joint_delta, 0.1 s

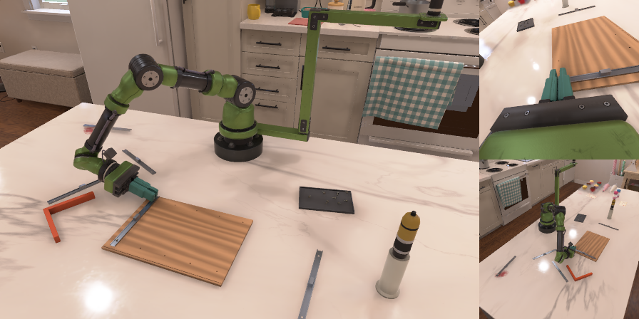R joints 35 63 -14 84 7 128 -27, 348 -134 28, 2 95 -32, 100 -3 -1, 6. Camera 988 351 632, -79 -28 -54, -33 95 -1

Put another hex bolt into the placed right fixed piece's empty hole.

R500498500501499500501515
